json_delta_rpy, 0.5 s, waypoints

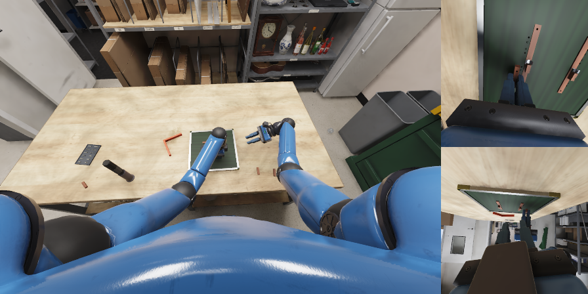R 579 -199 119, -1 83 -55, -96 -15 -22, 24. L 520 -20 45, 0 0 -100, 100 2 0, 9. Base. Camera 99 -4 848, 52 -3 -86, -6 -100 0

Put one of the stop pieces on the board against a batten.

{"right": {"position": {"x": -0.3, "y": -0.1, "z": 0.2}}, "left": {"position": {"x": -0.9, "y": -0.5, "z": -3.5}, "rotation": {"roll": -0.1, "pitch": 0.2, "yaw": 0.0}, "grip": 0.00}, "base": {"forward": 0.0, "left": 0.1, "turn_left": 0.0}}
